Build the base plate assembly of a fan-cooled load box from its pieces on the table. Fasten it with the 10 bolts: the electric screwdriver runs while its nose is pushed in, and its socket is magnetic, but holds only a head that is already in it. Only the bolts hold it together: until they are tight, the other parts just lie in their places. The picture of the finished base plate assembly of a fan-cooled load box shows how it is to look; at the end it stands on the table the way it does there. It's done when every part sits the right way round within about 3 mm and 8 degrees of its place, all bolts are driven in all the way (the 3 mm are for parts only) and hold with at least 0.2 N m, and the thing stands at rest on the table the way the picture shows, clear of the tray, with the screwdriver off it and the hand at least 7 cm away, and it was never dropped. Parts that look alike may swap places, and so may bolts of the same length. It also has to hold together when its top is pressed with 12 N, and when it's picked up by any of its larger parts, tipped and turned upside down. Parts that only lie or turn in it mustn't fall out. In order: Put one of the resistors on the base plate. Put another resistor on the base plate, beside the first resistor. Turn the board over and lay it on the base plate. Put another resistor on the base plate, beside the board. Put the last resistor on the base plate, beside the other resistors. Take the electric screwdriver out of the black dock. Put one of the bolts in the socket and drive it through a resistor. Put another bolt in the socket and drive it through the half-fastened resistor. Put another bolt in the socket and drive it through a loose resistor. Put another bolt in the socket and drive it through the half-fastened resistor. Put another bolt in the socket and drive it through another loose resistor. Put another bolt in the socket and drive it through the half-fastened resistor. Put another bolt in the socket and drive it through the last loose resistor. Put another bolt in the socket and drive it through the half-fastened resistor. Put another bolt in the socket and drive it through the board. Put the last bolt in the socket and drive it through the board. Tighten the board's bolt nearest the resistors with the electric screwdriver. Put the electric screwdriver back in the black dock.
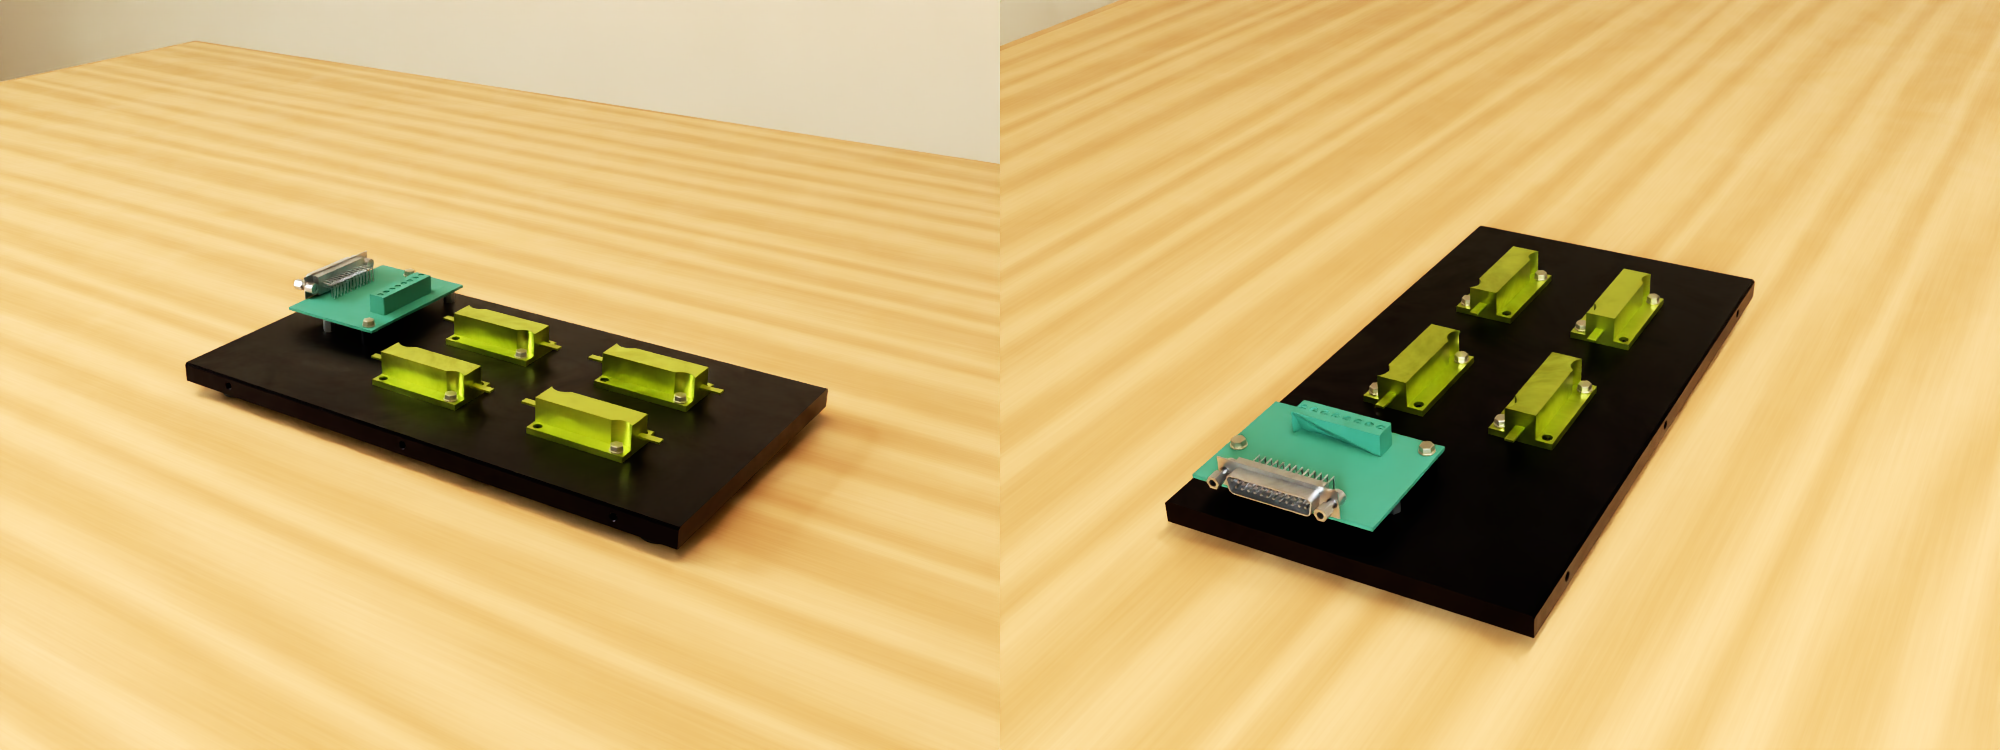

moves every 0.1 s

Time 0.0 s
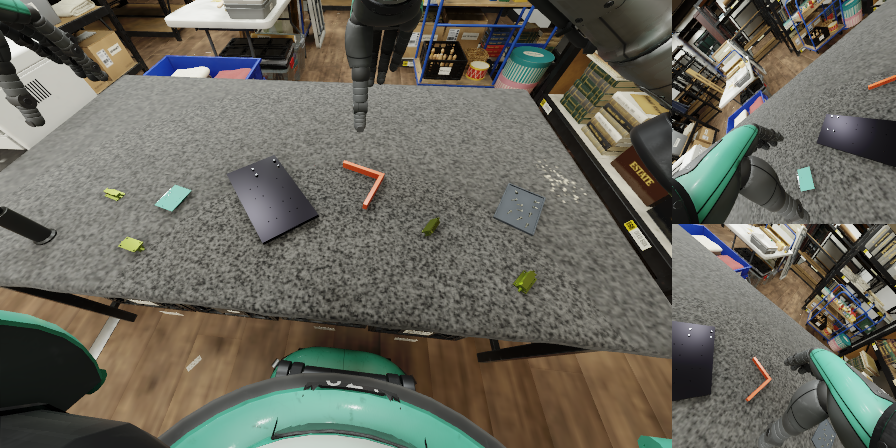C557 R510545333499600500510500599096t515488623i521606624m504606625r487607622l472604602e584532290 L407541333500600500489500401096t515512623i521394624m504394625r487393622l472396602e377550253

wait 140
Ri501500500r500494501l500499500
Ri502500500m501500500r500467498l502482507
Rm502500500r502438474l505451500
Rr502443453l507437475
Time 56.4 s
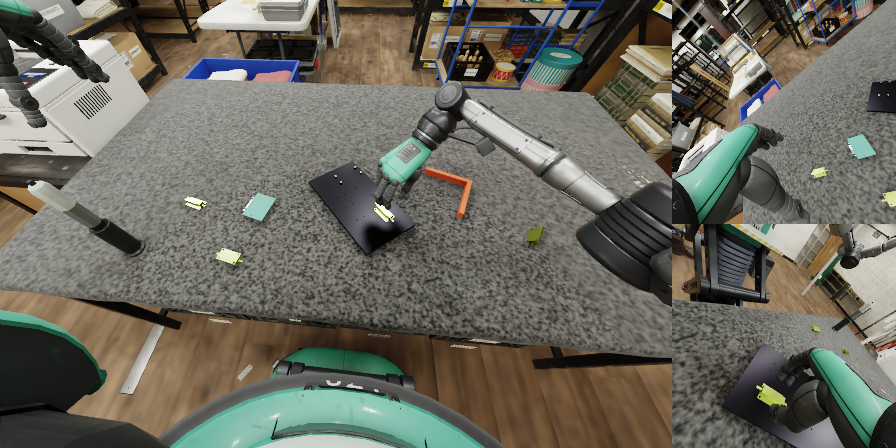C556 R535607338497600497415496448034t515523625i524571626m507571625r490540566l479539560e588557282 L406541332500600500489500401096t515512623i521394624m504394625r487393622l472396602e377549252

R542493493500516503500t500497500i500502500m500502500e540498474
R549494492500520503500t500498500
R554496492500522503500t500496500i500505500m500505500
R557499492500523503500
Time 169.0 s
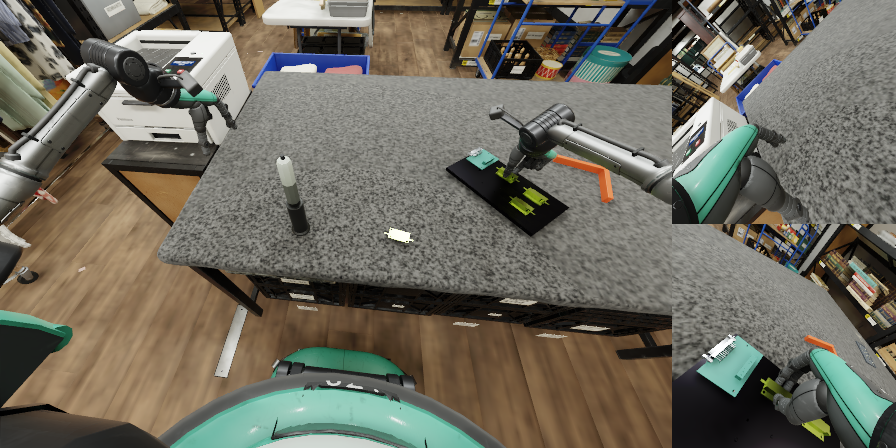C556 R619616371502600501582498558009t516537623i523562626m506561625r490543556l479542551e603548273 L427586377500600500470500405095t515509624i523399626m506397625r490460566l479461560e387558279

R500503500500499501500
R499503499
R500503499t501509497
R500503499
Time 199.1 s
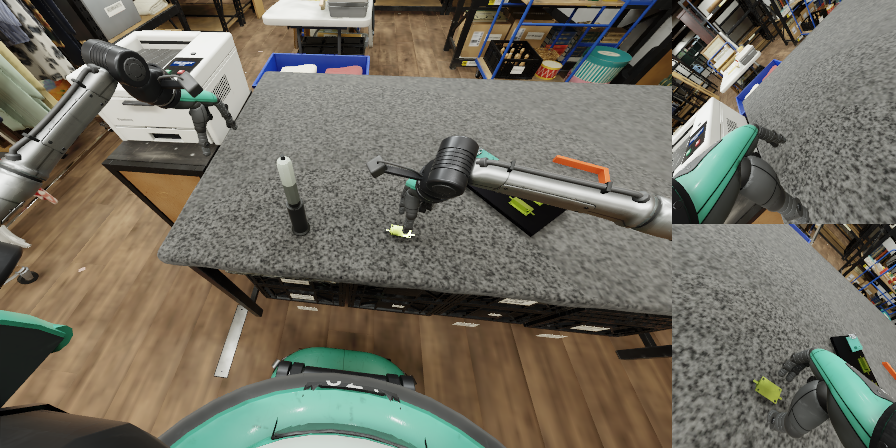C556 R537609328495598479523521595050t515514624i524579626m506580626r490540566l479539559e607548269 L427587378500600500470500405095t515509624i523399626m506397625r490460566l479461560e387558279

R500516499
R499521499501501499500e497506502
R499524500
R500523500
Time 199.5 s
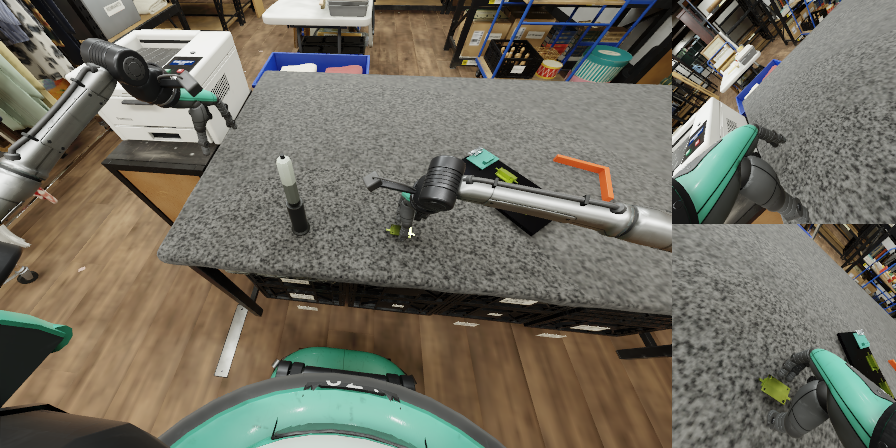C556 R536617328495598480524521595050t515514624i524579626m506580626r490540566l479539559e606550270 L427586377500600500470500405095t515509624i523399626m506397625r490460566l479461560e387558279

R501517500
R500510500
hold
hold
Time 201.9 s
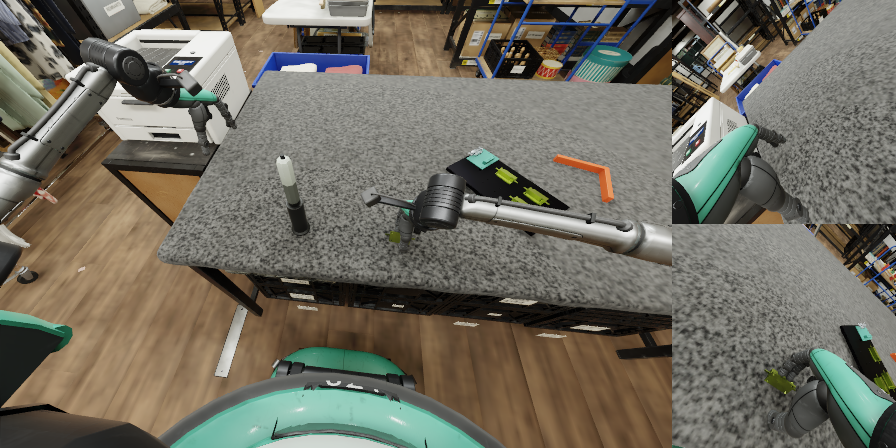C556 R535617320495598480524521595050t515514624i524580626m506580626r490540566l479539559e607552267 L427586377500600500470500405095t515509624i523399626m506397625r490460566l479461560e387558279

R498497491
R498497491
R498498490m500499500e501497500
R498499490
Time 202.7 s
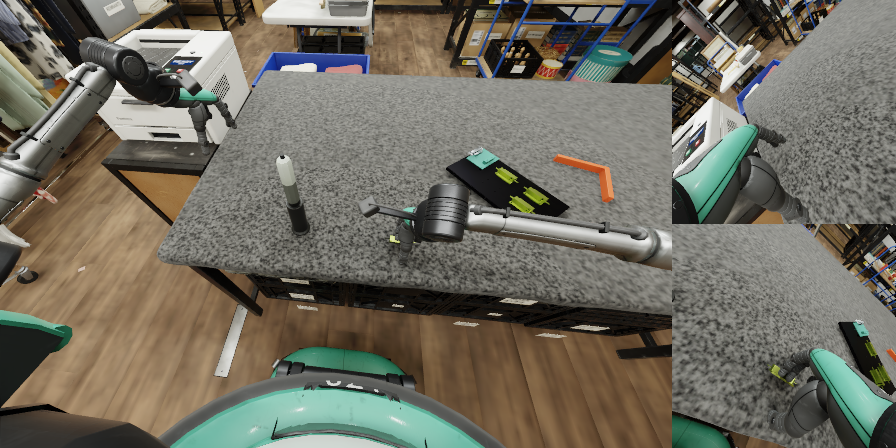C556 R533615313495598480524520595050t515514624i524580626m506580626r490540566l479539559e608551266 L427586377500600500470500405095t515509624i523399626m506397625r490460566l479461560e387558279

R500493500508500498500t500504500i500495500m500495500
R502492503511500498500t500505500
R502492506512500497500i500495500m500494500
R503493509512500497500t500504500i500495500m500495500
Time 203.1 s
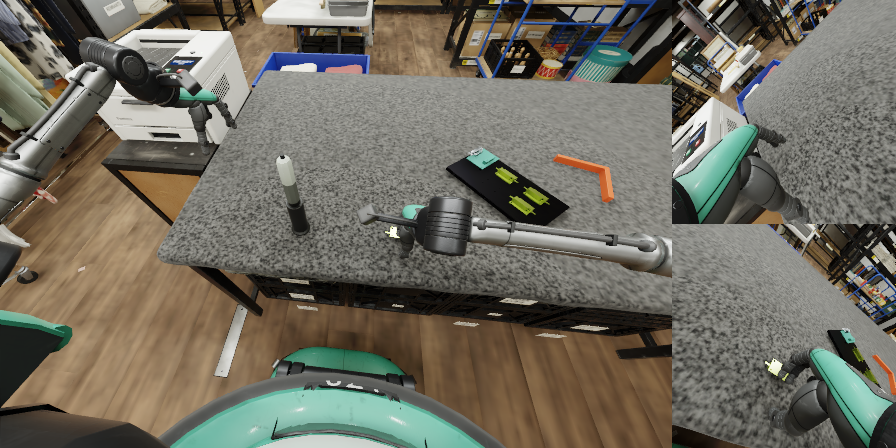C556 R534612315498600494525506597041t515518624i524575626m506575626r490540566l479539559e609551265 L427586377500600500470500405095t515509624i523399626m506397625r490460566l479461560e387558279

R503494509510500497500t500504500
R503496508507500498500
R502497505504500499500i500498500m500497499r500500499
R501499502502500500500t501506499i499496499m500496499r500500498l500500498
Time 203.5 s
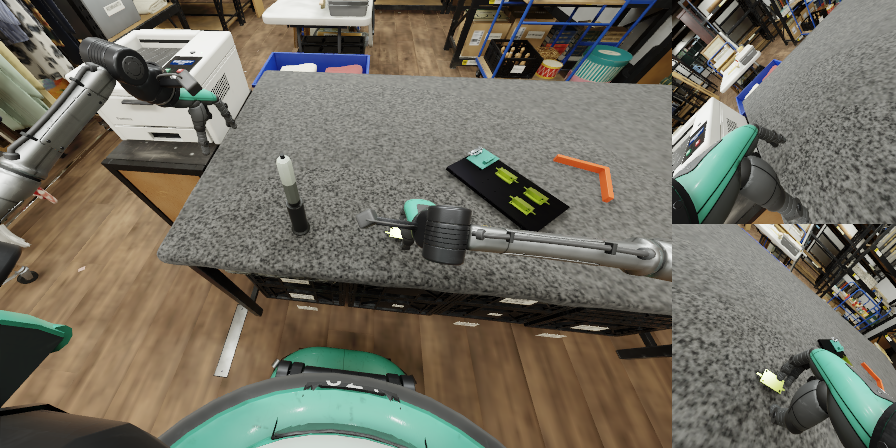C556 R535610318501600504524496597034t515522624i524571626m506571625r490540566l479539559e609551265 L427586377500600500470500405095t515509624i523399626m506397625r490460566l479461560e387558279

Rt500501500i500499500m500500499r499500500l500499500
Ri500501500m500502500r500500501
Rl500500501
hold
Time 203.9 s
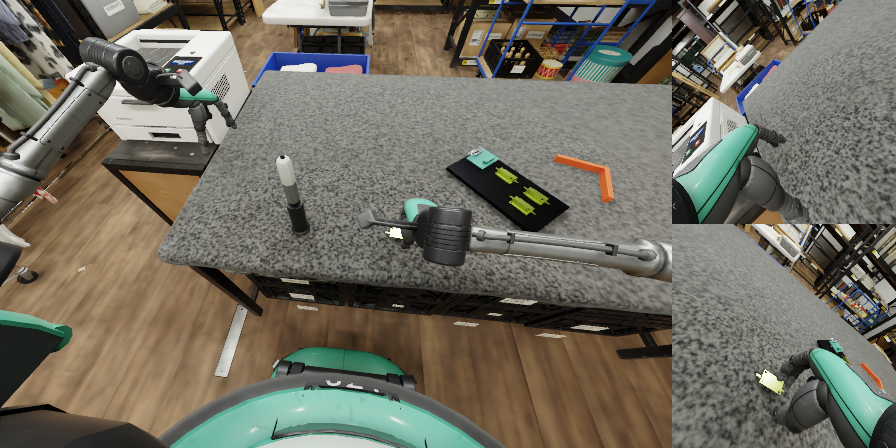C556 R535610319501600505524495597033t515523624i524571625m506571625r490540566l479539559e609551265 L427586377500600500470500405095t515509624i523399626m506397625r490460566l479461560e387558279

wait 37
R500499501t500498500i500502500m500502500
R501499503498500500500
R501500506496500501500t500496500i500504500m500504500
R502501509492500502500t500496500i500504500m500504500
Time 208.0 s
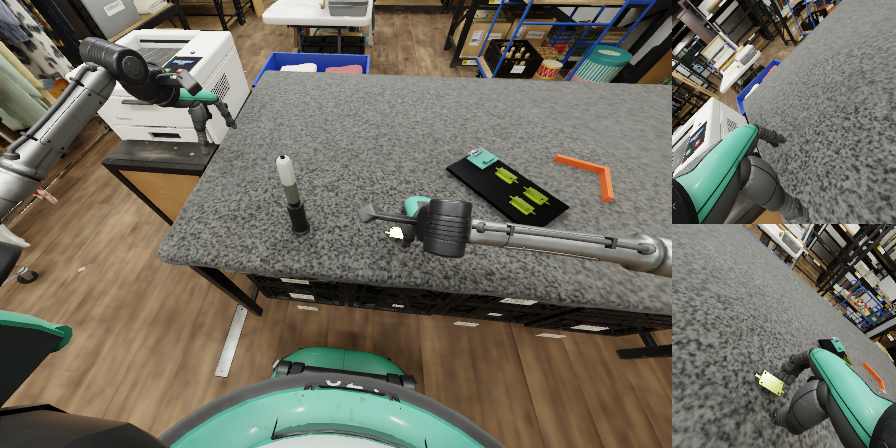C556 R535610320500600501525499597038t515520624i524574625m506574625r490540566l479539559e609551265 L427586377500600500470500405095t515509624i523399626m506397625r490460566l479461560e387558279

R502502512489500503500t500496500e498493506
R502502514488499503500t500495500i500504500m500504500
R501501515488499503500
R501500512490499502500t500497500i500503500m500503500
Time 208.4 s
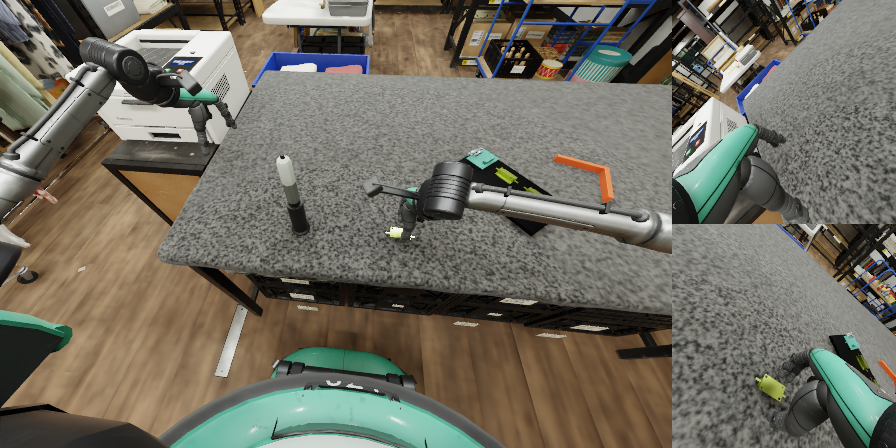C556 R536611325496599484523516596048t515515624i524578625m506578625r490540566l479539559e608549268 L427586377500600500470500405095t515509624i523399626m506397625r490460566l479461560e387558279

R501500509493500501500
R500500504496500501500
R500500501
hold
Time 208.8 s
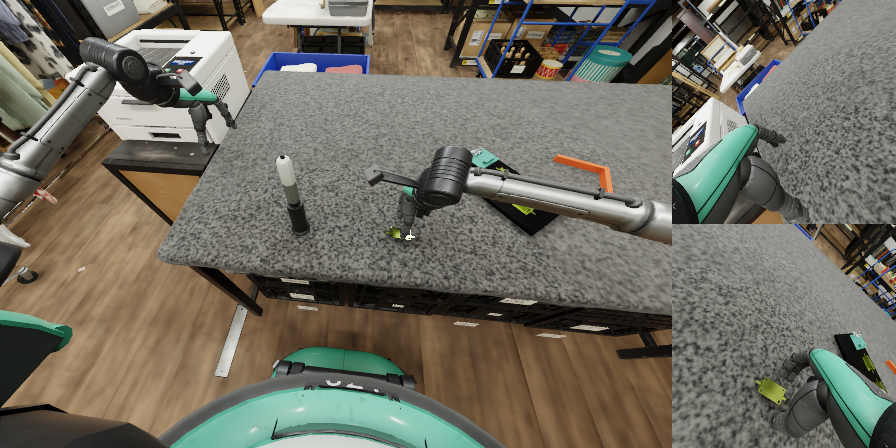C556 R536611326495598479523521595050t515515624i524579625m506580625r490540566l479539559e606548269 L427586377500600500470500405095t515509624i523399626m506397625r490460566l479461560e387558279

hold
hold
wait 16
R500503499
R500507499
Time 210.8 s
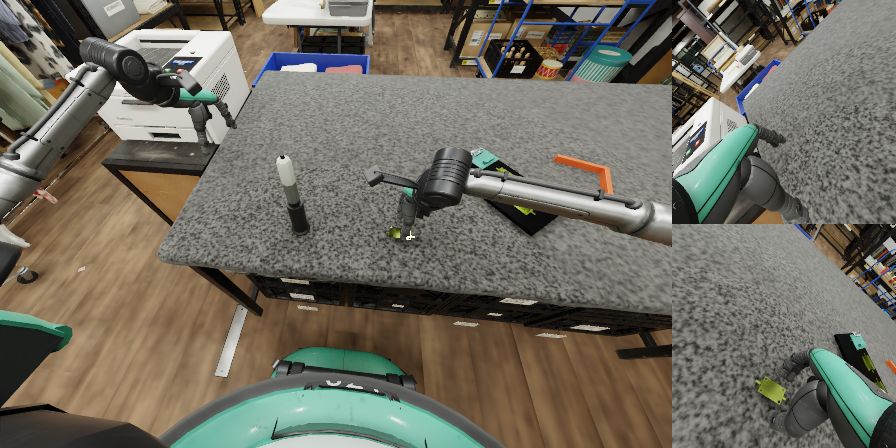C556 R536612326495598479523521595050t515515624i524579625m506580625r490540566l479539559e607549269 L427586377500600500470500405095t515509624i523399626m506397625r490460566l479461560e387558279

R501512499500499500500
R501516500
R501517500
R500515499501500500500
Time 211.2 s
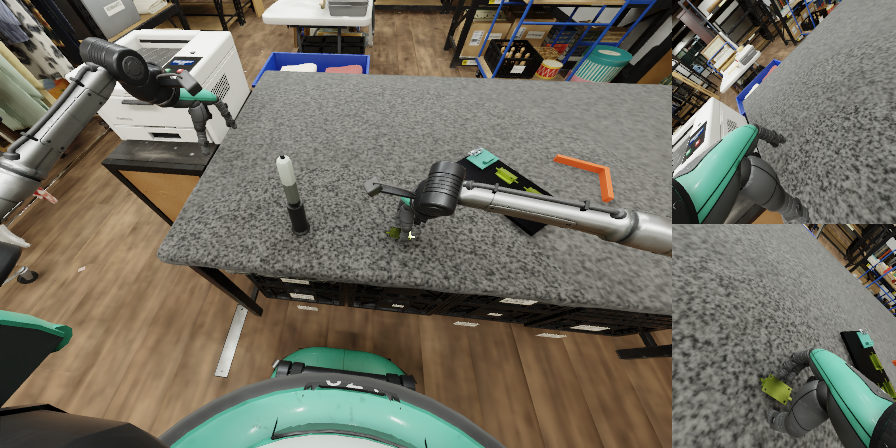C556 R536618326495598479522521595050t515515624i524579625m506580625r490540566l479539559e606551269 L427586377500600500470500405095t515509624i523399626m506397625r490460566l479461560e387558279

R500510499
R500506500
R500503500
hold
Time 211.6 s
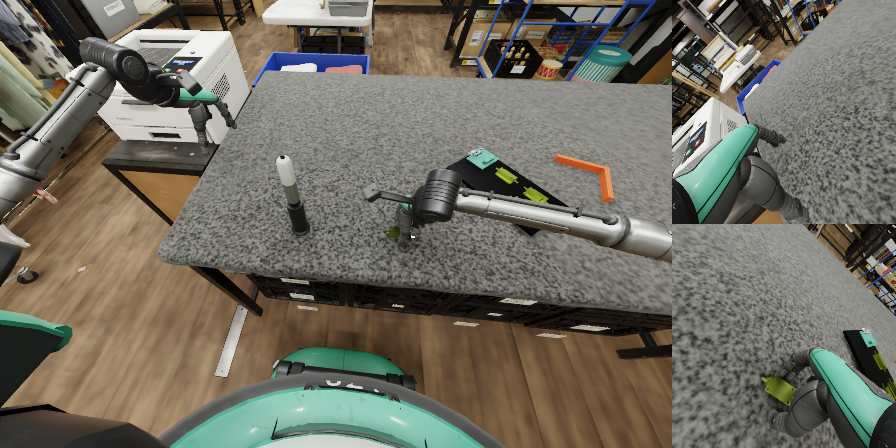C556 R536621326495598480522520595050t515515624i524579625m506580625r490540566l479539559e606552268 L427586377500600500470500405095t515509624i523399626m506397625r490460566l479461560e387558279

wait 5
R500500500
hold
R500501500
hold
R500501500
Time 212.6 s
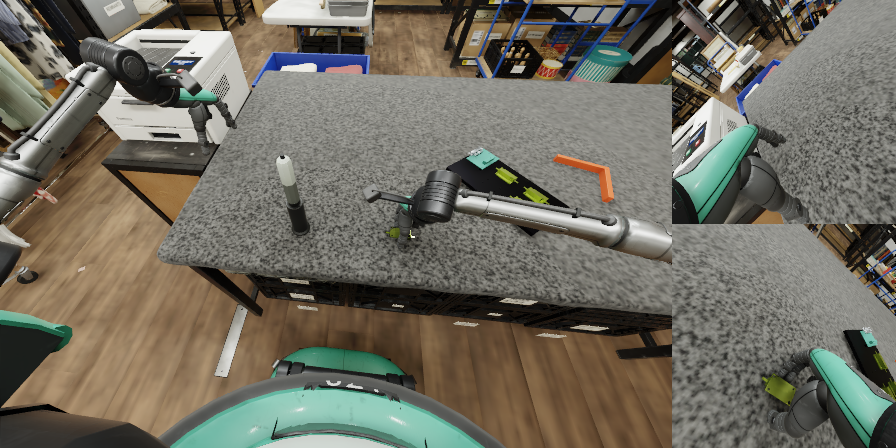C556 R536621326495598480522520595050t515515624i524579625m506580625r490540566l479539559e606553268 L427586377500600500470500405095t515509624i523399626m506397625r490460566l479461560e387558279

hold
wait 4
Re499515493
hold
hold
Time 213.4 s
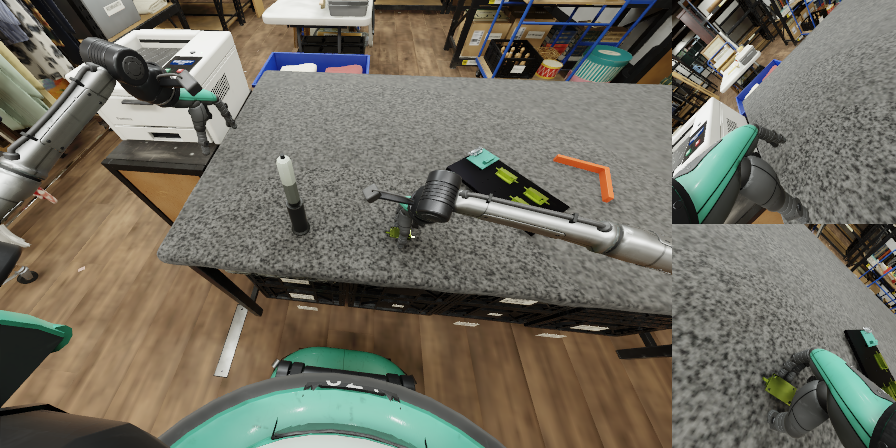C556 R536621326495598480522521595050t515515624i524579625m506580625r490540566l479539559e605556267 L427586377500600500470500405095t515509624i523399626m506397625r490460566l479461560e387558279

hold
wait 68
R500500500
R500501500
R500502500
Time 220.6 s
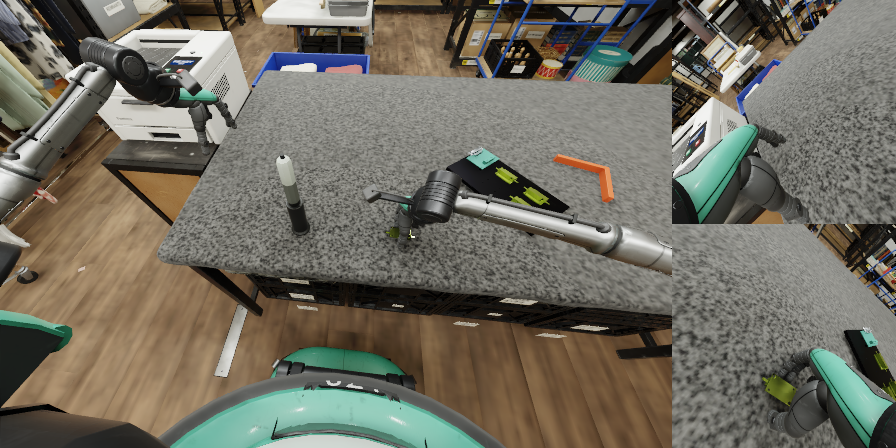C556 R536621326495598480522520595050t515515624i524579625m506580625r490540566l479539559e605556267 L427586377500600500470500405095t515509624i523399626m506397625r490460566l479461560e387558279

R500503499
hold
R500502499
R500501499
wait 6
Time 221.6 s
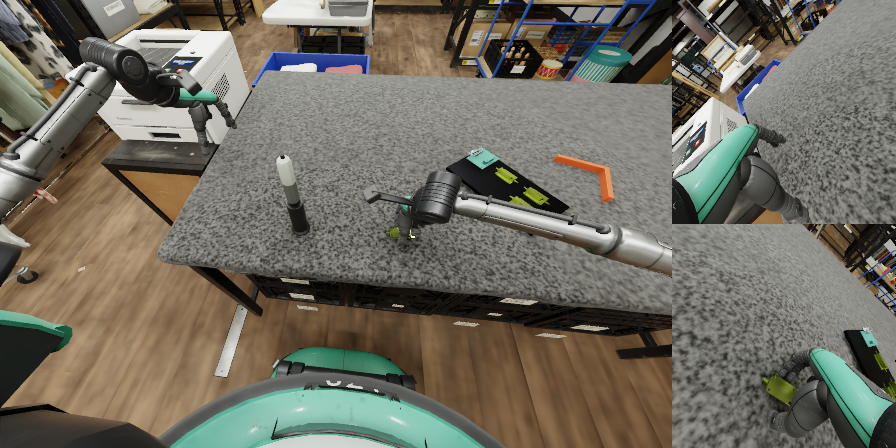C556 R536621326495598481522520595050t515515624i524579625m506580625r490540566l479539559e605557267 L427586377500600500470500405095t515509624i523399626m506397625r490460566l479461560e387558279

Re496521490
hold
hold
hold
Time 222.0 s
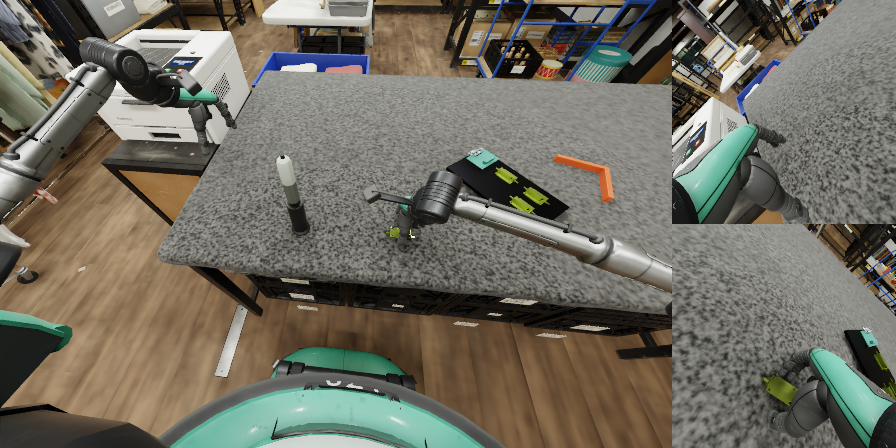C556 R536621326495598481522520596050t515515624i524579625m506580625r490540566l479539559e604562264 L427586377500600500470500405095t515509624i523399626m506397625r490460566l479461560e387558279

hold
hold
hold
hold
Ri499500500
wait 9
Ri500500501
hold
hold
hold
Ri501500499
hold
hold
hold
hold
hold
Ri499500500
hold
hold
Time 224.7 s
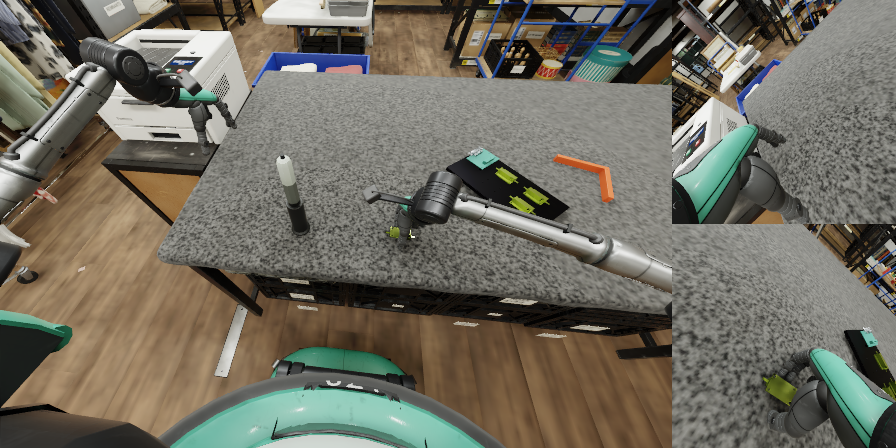C556 R536621326495598481522520595050t515514624i524579625m506580625r490540566l479539559e604562264 L427586377500600500470500405095t515509624i523399626m506397625r490460566l479461560e387558279

hold
Ri500500501
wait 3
R500501499
R500500499
R500500497
R499500495
R499500495
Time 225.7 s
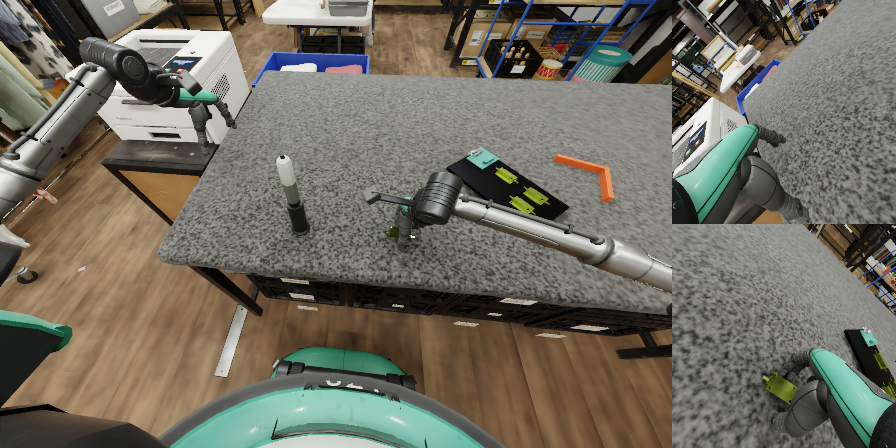C556 R536621325495598481522520595050t515514624i524580626m506580625r490540566l479539559e605562264 L427586377500600500470500405095t515509624i523399626m506397625r490460566l479461560e387558279

R499499496i500499499
R499498497
R499497497
R499496497
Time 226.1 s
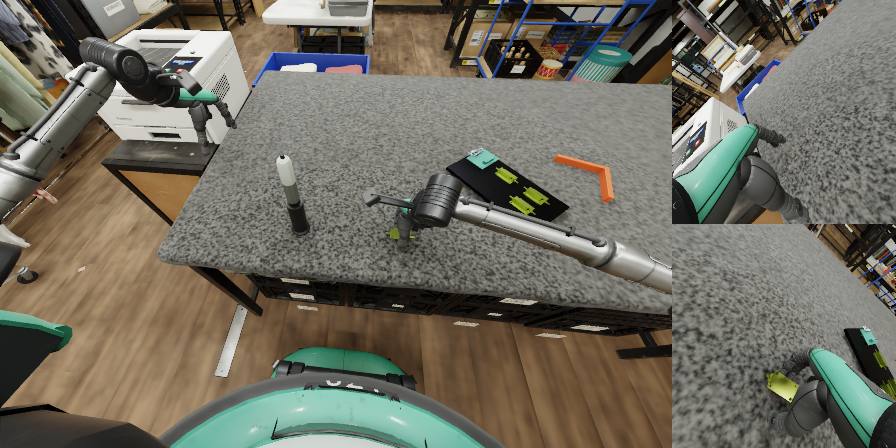C556 R535621324495598480522520595050t515514624i524579625m506580625r490540566l479539559e605562263 L427586377500600500470500405095t515509624i523399626m506397625r490460566l479461560e387558279

R499495496
R499495496
R499496496
R500496496
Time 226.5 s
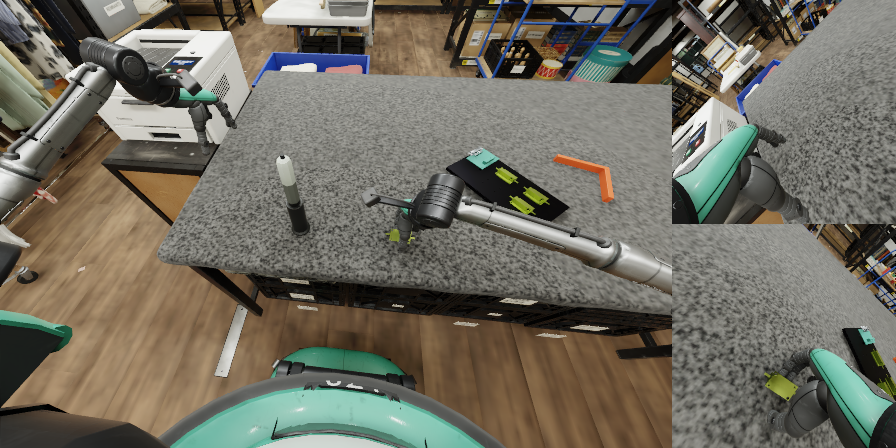C556 R535619322495598480522520595050t515514624i524579625m506580625r490540566l479539559e605561263 L427586377500600500470500405095t515509624i523399626m506397625r490460566l479461560e387558279

R500496496
R499497495
R499498495
hold
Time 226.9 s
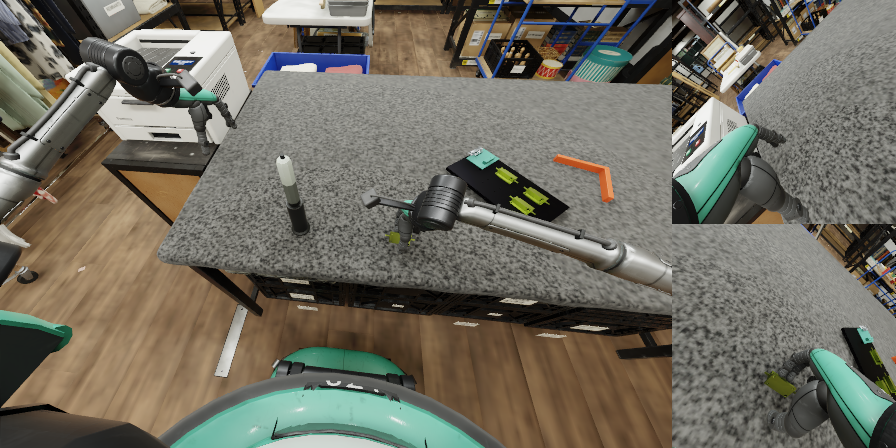C556 R535618320495598480522520595050t515514624i524579625m506580625r490540566l479539559e606561263 L427586377500600500470500405095t515509624i523399626m506397625r490460566l479461560e387558279

R500500499
hold
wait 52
R500500499
R500500497
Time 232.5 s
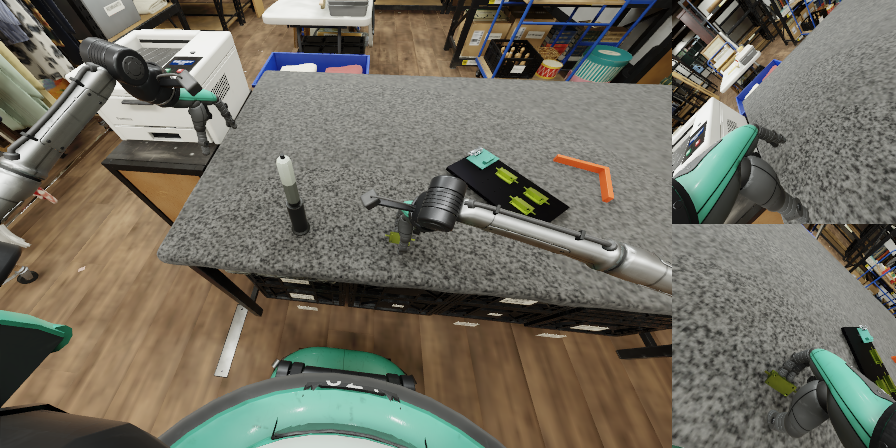C556 R535618320495598480522520595050t515514624i524579625m506580625r490540566l479539559e606561262 L427586377500600500470500405095t515509624i523399626m506397625r490460566l479461560e387558279

R500500496499501500500
R499498494
R498497493
R498496492
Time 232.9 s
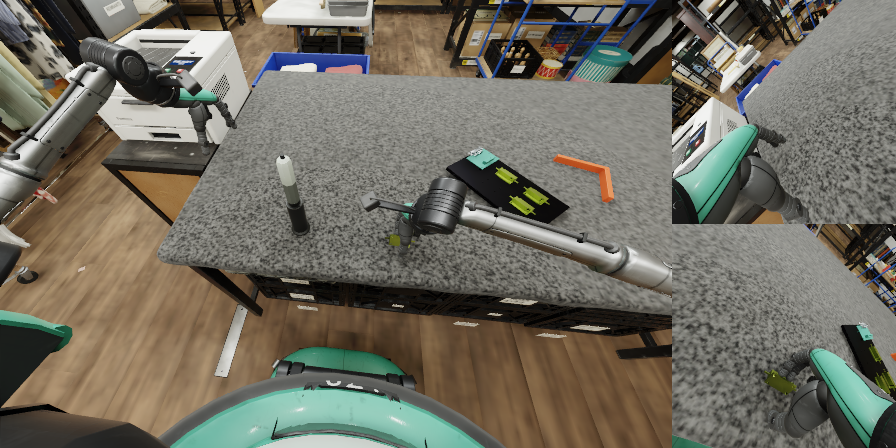C556 R534617318495598479523521595050t515514624i524579625m506580625r490540566l479539559e606561262 L427586377500600500470500405095t515509624i523399626m506397625r490460566l479461560e387558279

R498496492
R498496491
R498497491
R498499491
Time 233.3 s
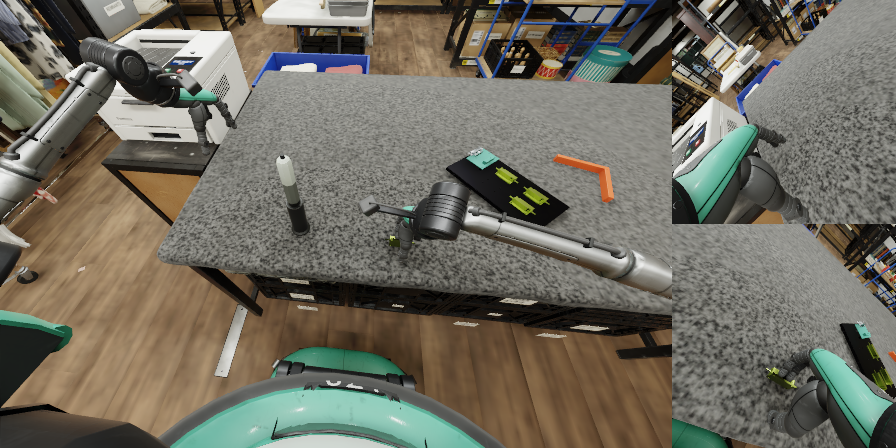C556 R533616315495598480523521595050t515514624i524579625m506580625r490540566l479539559e607561261 L427586377500600500470500405095t515509624i523399626m506397625r490460566l479461560e387558279

R498500492
R499500493
R499501493i500501500
R499501493i500501501
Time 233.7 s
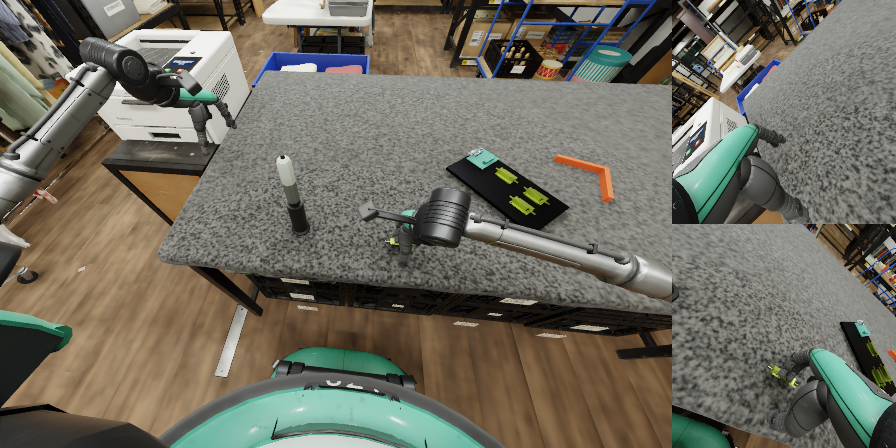C556 R533616312495598480523521595050t515514624i524578625m506580625r490540566l479539559e607562260 L427586377500600500470500405095t515509624i523399626m506397625r490460566l479461560e387558279

R499499494
R499497496i500501501
R500495498502500499500
R500494500505500498500
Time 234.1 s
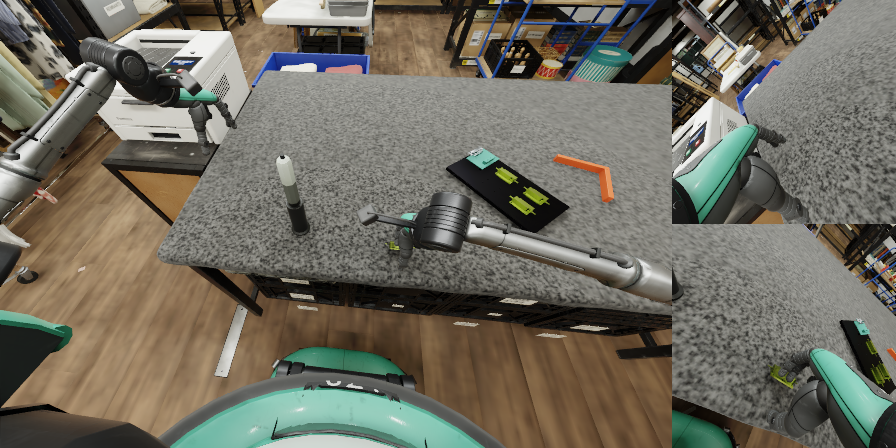C556 R532615310495598480523520595050t515514624i524580626m506580625r490540566l479539559e607562260 L427586377500600500470500405095t515509624i523399626m506397625r490460566l479461560e387558279

R501493502508500498500t500505500i500494499m500496500
R501492504511500498500
R502492507512500498500i500494499m500496500
R502492510512500497500t500504500i500496500m500496500
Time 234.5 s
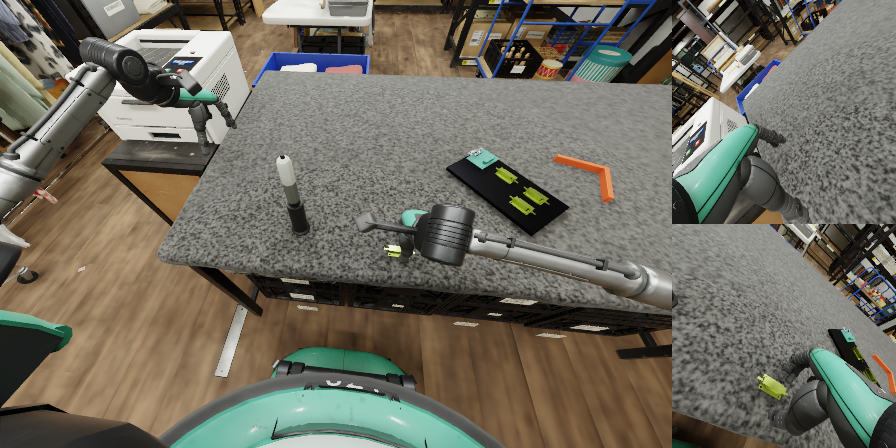C556 R533612312499600494524506597041t515519624i524574625m506576625r490540566l479539559e608561259 L427586377500600500470500405095t515509624i523399626m506397625r490460566l479461560e387558279

R503492511510500498500t500504500m500496500
R503495509507500498500m500496500
R502498505504500499500t500503500i500499500m500499500r500500499
R501499502t501507499i500496500m500497500r500500497l500500498
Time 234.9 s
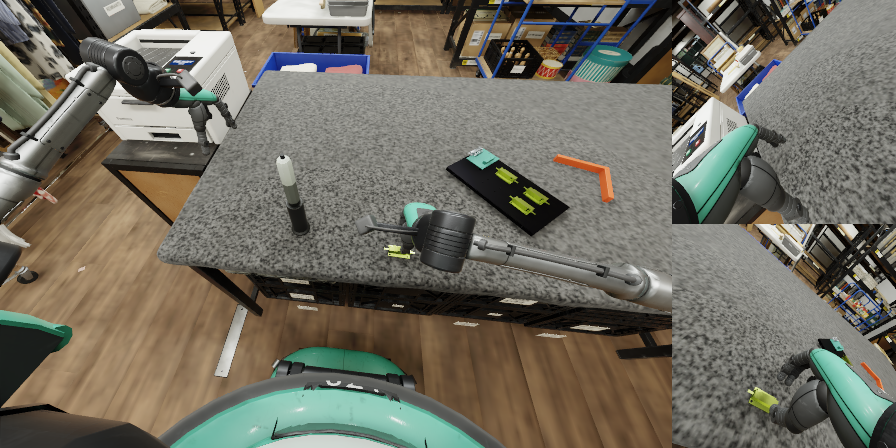C556 R534610316502600504524496597034t515522624i524571625m506572625r490540566l479539559e608561259 L427586377500600500470500405095t515509624i523399626m506397625r490460566l479461560e387558279

Rt501511498i499494499m500495499l501500497
Rr500500497
Rt499495501i500503501m500501501r500500502l500500502
Ri501505501m500503501r500500502l500500502
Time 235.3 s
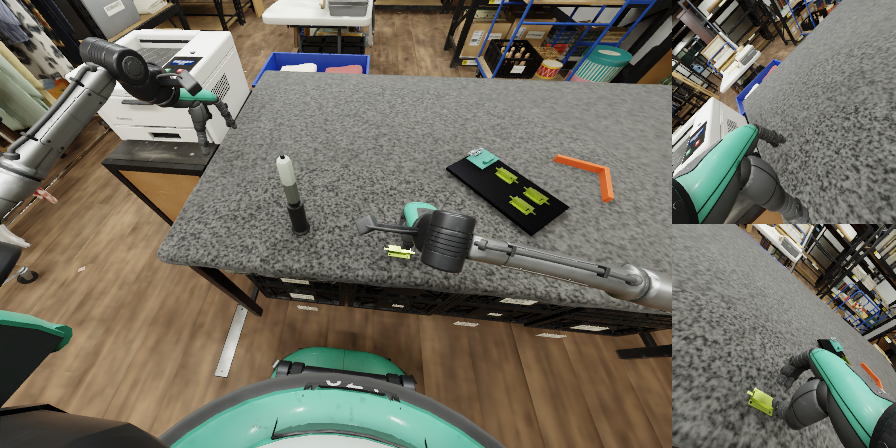C556 R534610316501600505524495597021t516531623i523567625m506568624r491540563l479539557e608561259 L427586377500600500470500405095t515509624i523399626m506397625r490460566l479461560e387558279

Ri501504501
Rr500500501l500500501
hold
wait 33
R500502500e501497501
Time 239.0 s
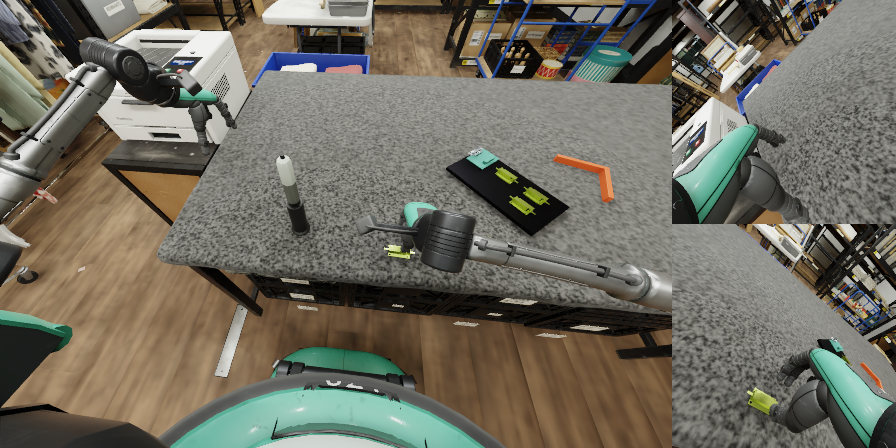C556 R534610316501600505524495597033t514523624i524571626m506571625r491540566l479539560e608561259 L427586377500600500470500405095t515509624i523399626m506397625r490460566l479461560e387558279

R500507500500498500500
R501513500501497500500
R501519498500497500500
R500520498500497500500
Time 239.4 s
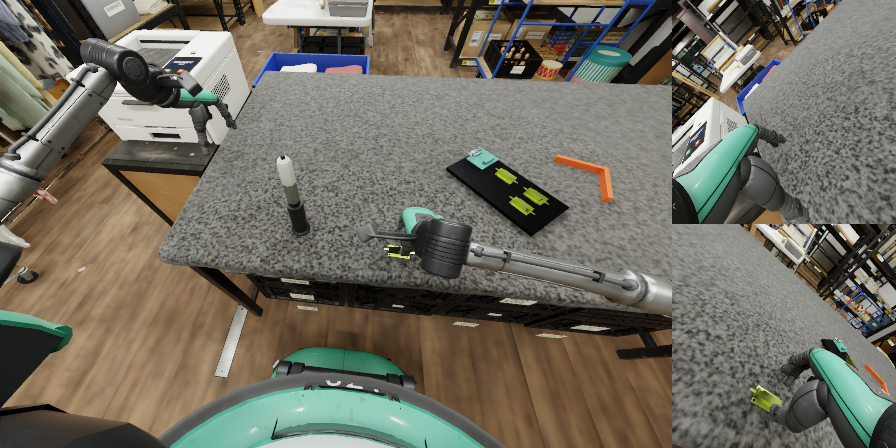C556 R535615316501600505521495598033t514523624i524571626m506571625r491540566l479539560e609562258 L427586377500600500470500405095t515509624i523399626m506397625r490460566l479461560e387558279

R500519498
R500516499
R500511500
R500506500
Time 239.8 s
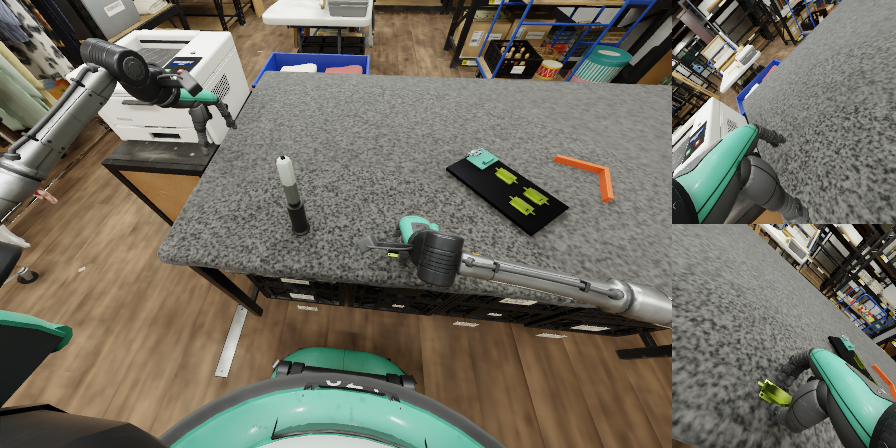C556 R535621316501600505519495598033t514523624i524571626m506571625r491540566l479539560e608564256 L427586377500600500470500405095t515509624i523399626m506397625r490460566l479461560e387558279

hold
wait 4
Rt501503500i500497500m500499500
R500501500t501504500i500498500
R500502500t501508498i500496499m500497499r500501498l500500498
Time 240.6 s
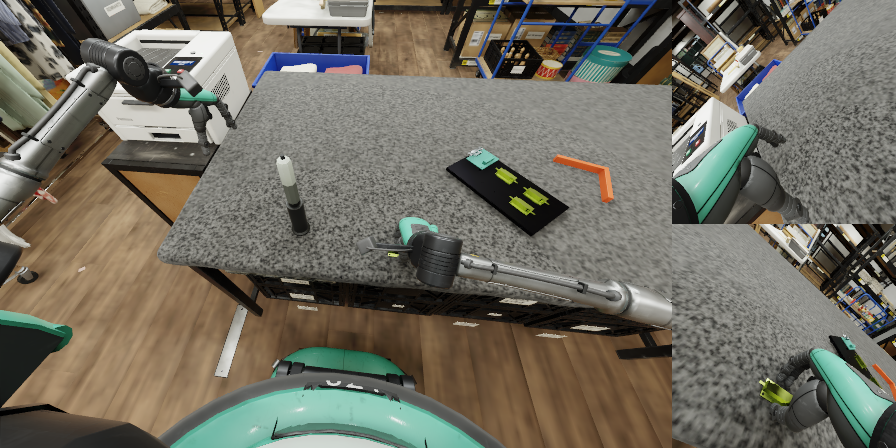C556 R535622316501600505519495598029t515525624i524569626m506570625r491540566l479539560e608564256 L427586377500600500470500405095t515509624i523399626m506397625r490460566l479461560e387558279

Rt501511498i499494499m500494499r500500497l501500497
R500500499501499501500t501511498i499494499
Rm500496499r500500497l501501497
R500500499500500500500t500505499i500497499m500497499r500500497
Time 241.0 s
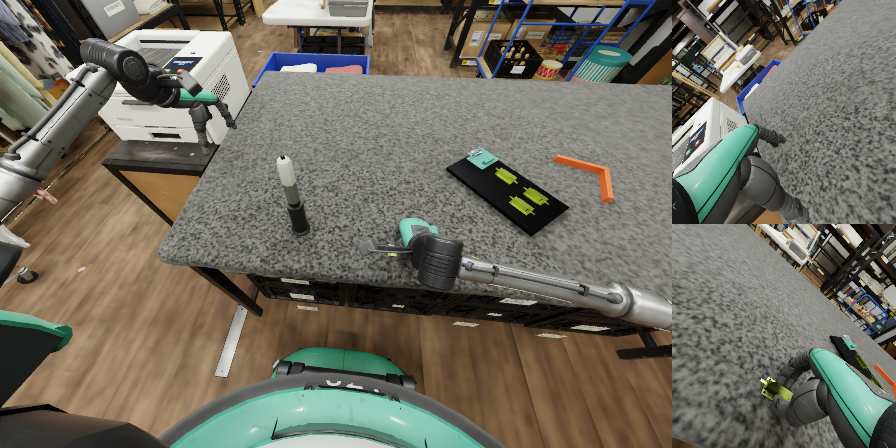C556 R535623316501600506518494598013t516536623i523563625m506564624r491540563l479539556e609564255 L427586377500600500470500405095t515509624i523399626m506397625r490460566l479461560e387558279

Rt499492502i501503501m500501501r500500502l500500502
Rt499493502m500502502r499500504l500499504
Rt499498501i500500501m500501501
Rt500508498i499496499m500497499r500501499l500500499
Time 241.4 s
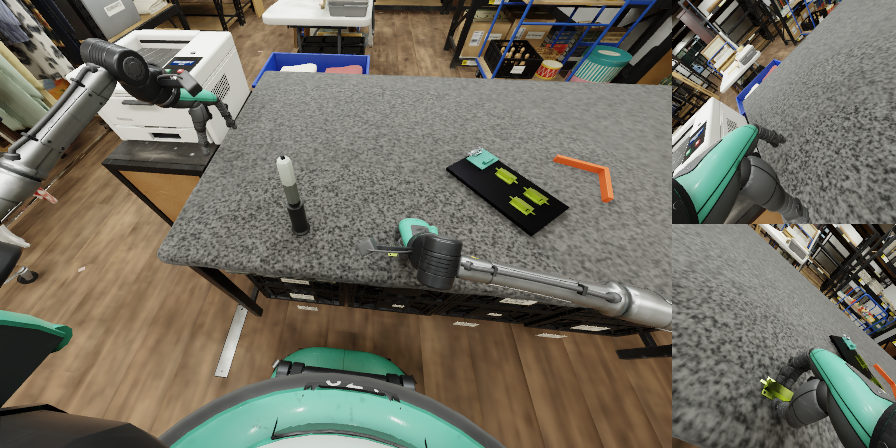C556 R535623316501600505519495598020t515530624i524565626m506565625r490540565l479539559e608564256 L427586377500600500470500405095t515509624i523399626m506397625r490460566l479461560e387558279

Rt499500500i500498500m500499500r500500501l500500501
Rt500497501
hold
hold
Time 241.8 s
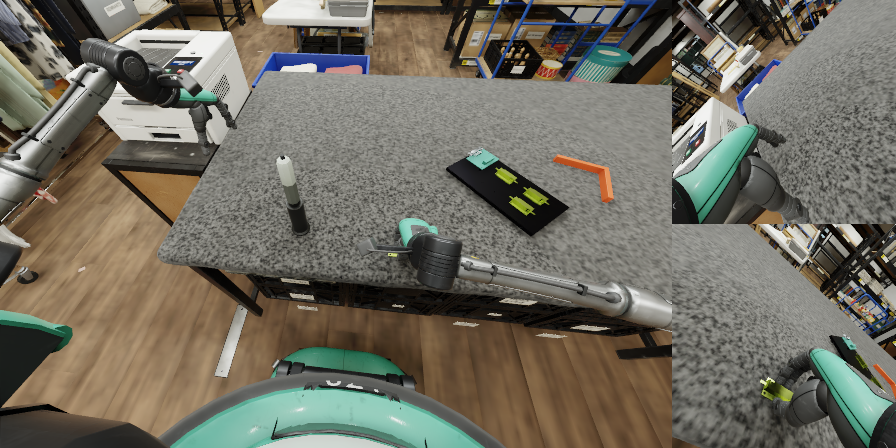C556 R534623316501600505519495598018t515530625i524563626m506564625r490540566l479539560e608564256 L427586377500600500470500405095t515509624i523399626m506397625r490460566l479461560e387558279

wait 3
Rt500505500i500496500m500497501
Rt500506500i500495500m500496501
Ri500494500m500495500
Rt500506500i500500499m500499500
